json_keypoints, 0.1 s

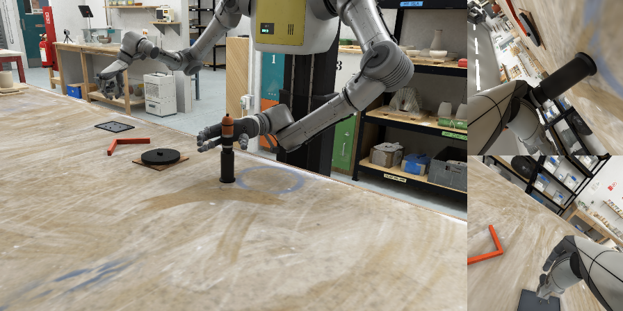R 536 -476 143, 0 0 -100, 98 -18 0, 0, tips 18 39 122, 19 63 123, 7 47 80, -11 43 71. L 617 191 121, 91 40 -8, -40 92 6, 104, tips 9 10 133, 25 -112 135, 6 -113 135, -11 -113 131. Base. Camera 1307 857 457, -69 -63 -35, -67 74 1
{"right": {"points": [535.9, -475.3, 262.9, 526.1, -474.1, 142.9, 545.8, -477.6, 142.9], "thumb": [17.8, 39.0, 122.0], "index": [19.1, 62.9, 123.4], "middle": [6.9, 46.9, 80.1], "ring": [-10.7, 43.4, 71.5]}, "left": {"points": [507.2, 142.9, 131.1, 592.0, 247.8, 124.6, 641.3, 134.5, 117.7], "thumb": [8.7, 10.1, 133.0], "index": [24.8, -112.4, 134.9], "middle": [6.4, -112.7, 135.3], "ring": [-11.4, -113.0, 131.4]}, "base": [0.0, 0.0, 0.000]}

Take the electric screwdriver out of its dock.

{"right": {"points": [535.7, -475.3, 263.1, 526.0, -474.0, 143.1, 545.7, -477.6, 143.1], "thumb": [18.1, 38.7, 122.1], "index": [19.1, 62.5, 123.2], "middle": [6.8, 46.8, 80.1], "ring": [-10.6, 43.5, 71.6]}, "left": {"points": [512.0, 145.0, 131.5, 596.9, 249.7, 125.0, 646.1, 136.4, 118.1], "thumb": [8.3, 9.7, 133.3], "index": [24.4, -112.4, 134.7], "middle": [6.0, -113.1, 135.6], "ring": [-11.1, -112.9, 131.1]}, "base": [0.0, -0.1, 0.000]}
